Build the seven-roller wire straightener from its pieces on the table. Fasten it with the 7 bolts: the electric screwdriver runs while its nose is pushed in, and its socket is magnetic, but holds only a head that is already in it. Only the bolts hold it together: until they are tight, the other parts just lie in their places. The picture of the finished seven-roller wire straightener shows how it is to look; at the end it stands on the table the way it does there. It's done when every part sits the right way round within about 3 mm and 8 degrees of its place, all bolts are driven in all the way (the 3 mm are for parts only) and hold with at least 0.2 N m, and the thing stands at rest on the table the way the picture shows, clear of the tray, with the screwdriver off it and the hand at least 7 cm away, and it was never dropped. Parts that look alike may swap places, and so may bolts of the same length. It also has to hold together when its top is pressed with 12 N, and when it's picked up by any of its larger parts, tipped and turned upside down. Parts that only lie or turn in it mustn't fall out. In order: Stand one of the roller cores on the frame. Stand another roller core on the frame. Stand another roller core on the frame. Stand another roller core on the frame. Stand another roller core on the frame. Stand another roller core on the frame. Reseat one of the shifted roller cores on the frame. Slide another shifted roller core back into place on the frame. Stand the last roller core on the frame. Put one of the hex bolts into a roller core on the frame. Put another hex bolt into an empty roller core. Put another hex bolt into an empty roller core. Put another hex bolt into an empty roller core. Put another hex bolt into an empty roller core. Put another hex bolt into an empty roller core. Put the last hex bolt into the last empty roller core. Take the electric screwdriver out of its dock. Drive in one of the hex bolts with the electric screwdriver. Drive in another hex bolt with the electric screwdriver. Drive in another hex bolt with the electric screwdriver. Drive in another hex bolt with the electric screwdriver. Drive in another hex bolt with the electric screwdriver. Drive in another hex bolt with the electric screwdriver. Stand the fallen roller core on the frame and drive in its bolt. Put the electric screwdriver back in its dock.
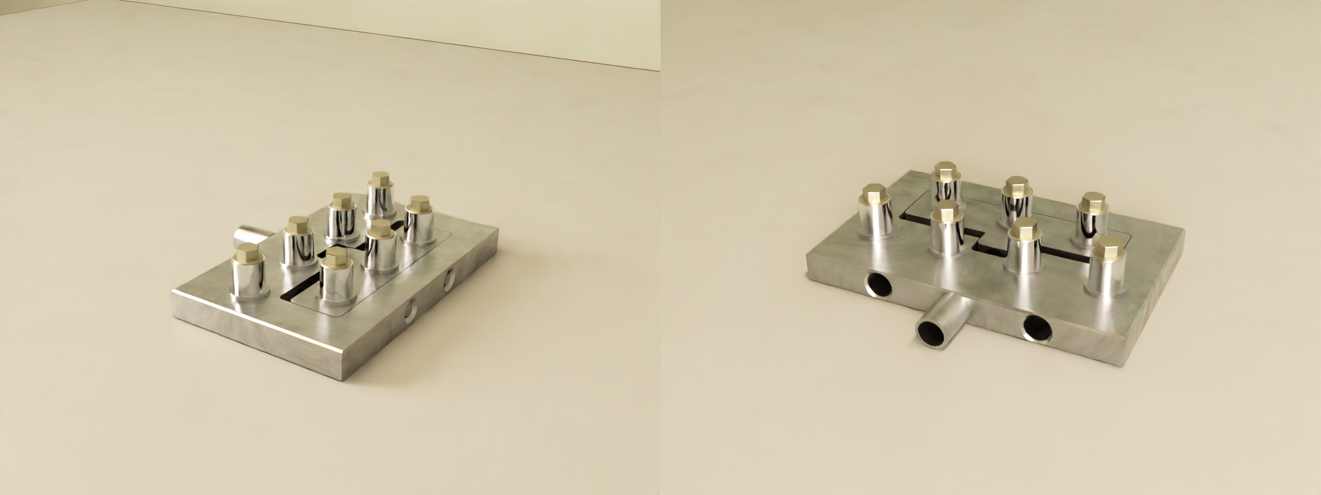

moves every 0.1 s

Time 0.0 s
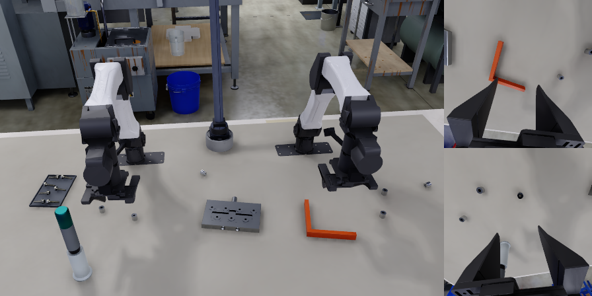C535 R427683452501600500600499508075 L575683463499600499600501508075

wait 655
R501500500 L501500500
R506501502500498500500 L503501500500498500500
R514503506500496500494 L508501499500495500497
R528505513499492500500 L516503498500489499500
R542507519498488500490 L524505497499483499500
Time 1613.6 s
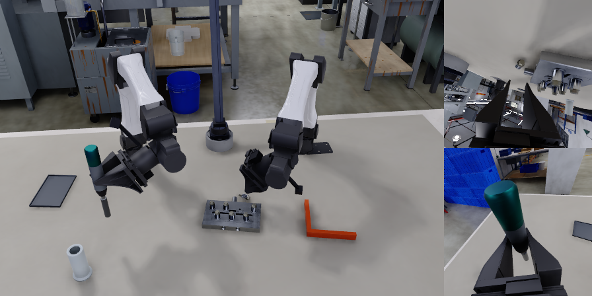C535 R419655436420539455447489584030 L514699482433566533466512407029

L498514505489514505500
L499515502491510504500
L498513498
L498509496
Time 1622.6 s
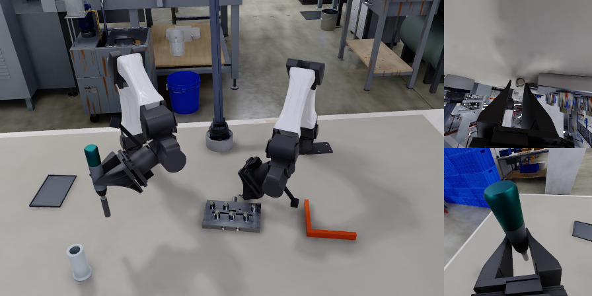C535 R419655436420539455447489584030 L513710485434566536455502411026

hold
hold
hold
hold
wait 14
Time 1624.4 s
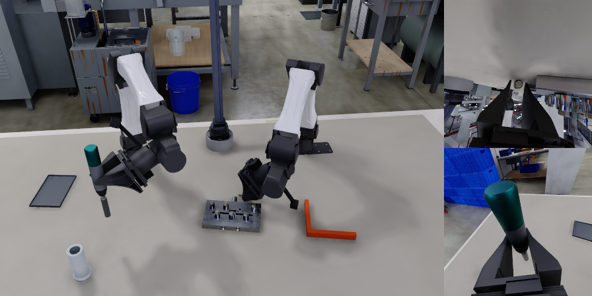C535 R419655436420538455447489584030 L513710484434566535454501411026

L501502499500500499495
hold
L501502499500500499495
hold
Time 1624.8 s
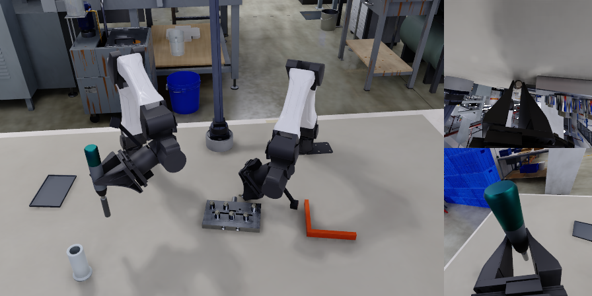C535 R419655436420538455447489584030 L513710484434566535454502411016

L500501499499500499495
hold
hold
hold
L501501499500500499505
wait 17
L501500500
L501498500
L501494500
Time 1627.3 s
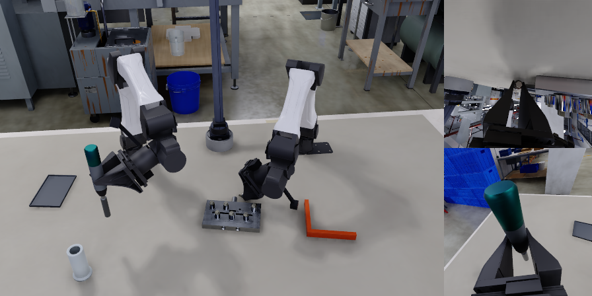C535 R419655436420538455447489584030 L513710484434566535454501411015

L501489500
L501484500
L501480501499501498500
L502481501498502496500
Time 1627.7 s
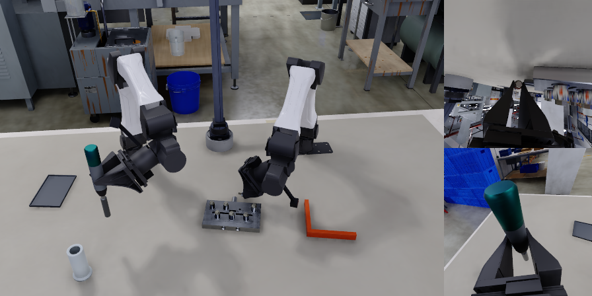C535 R419655436420538455447489584030 L512707483433566534454500411015

L502483501496504492500
L502488499494506488500
L503492497491509484500
L504495496489510480500
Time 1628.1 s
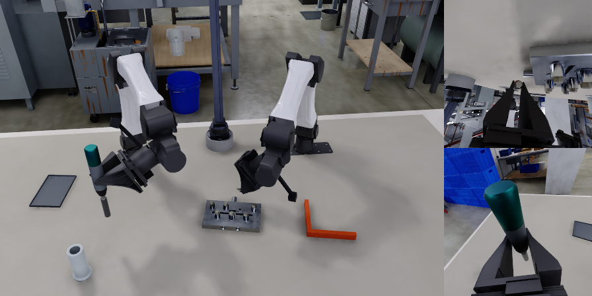C535 R419655436420538455447489584030 L511702482440572534449498414015

L505498494487511478500
L506499493486511477500
L507500492485510477500
L508500491484510477500
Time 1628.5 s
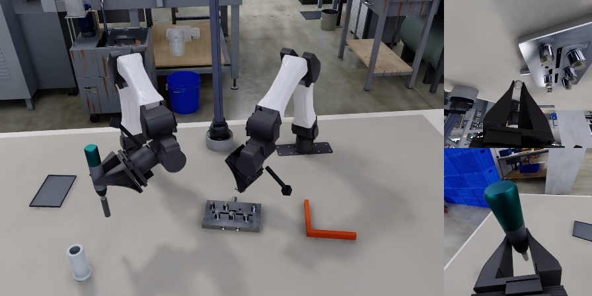C535 R419655436420538455447489584030 L509700481457586529439496421015

L508499490483509477500
L508499489482509478500
L508498488481509478500
L508497487480509479500
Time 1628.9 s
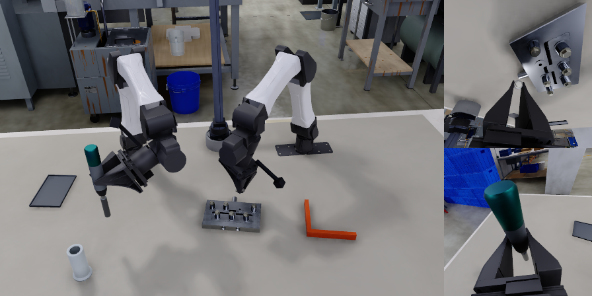C535 R419655436420538455447489584030 L509700479476595518430495429015

L507496485480509479500
L506495484479509480500
L504495483478509481500
L503494482477509482500
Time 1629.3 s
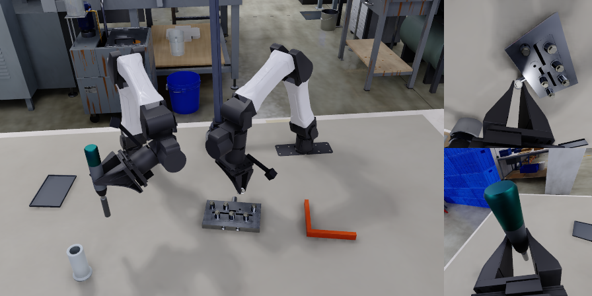C535 R419655436420538455447489584030 L509699477494600502422497437015

L503494482476508483500
L502493481476508484500
L501492480475509484500
L499490479474509485500
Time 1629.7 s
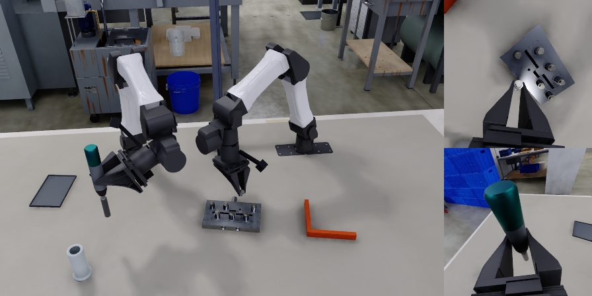C535 R419655436420538455447489584030 L509698475507599485417497444015

L499489479474509485500
L498489479473509486500
L497489480473509487500
L497492481475508488500
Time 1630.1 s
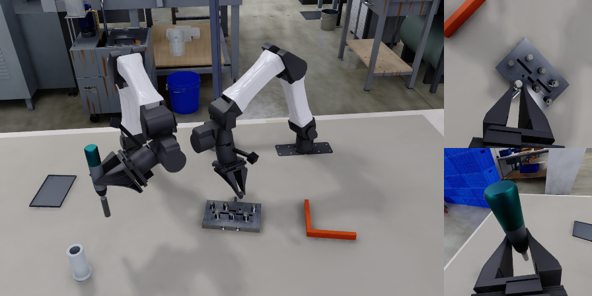C535 R419655436420538455447489584030 L509697472519590461411498454015

L497495482479506491500
L496498485483504494500
L497501488488503496500
L497502491
